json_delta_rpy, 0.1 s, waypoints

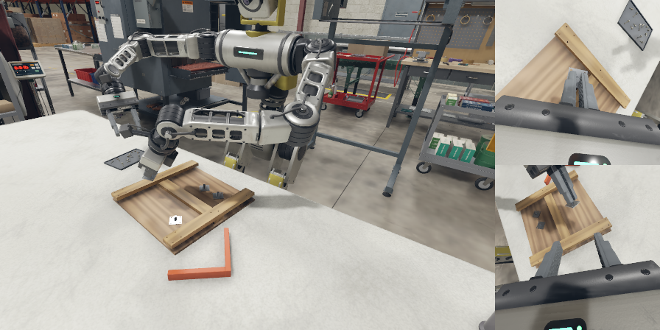R 452 -203 178, 24 72 -65, 93 -36 -5, 53. L 502 -46 110, 0 -58 -82, -87 -40 28, 7. Base. Camera 857 522 481, -73 -49 -48, -58 82 4

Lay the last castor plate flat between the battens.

{"right": {"position": {"x": 0.3, "y": 0.2, "z": 0.0}, "rotation": {"roll": -0.1, "pitch": 0.0, "yaw": 0.1}}, "left": {"position": {"x": 9.3, "y": 40.4, "z": -26.6}, "rotation": {"roll": 13.3, "pitch": -8.6, "yaw": -20.5}, "grip": 0.00}, "base": {"forward": -0.6, "left": -0.1, "turn_left": 0.0}}
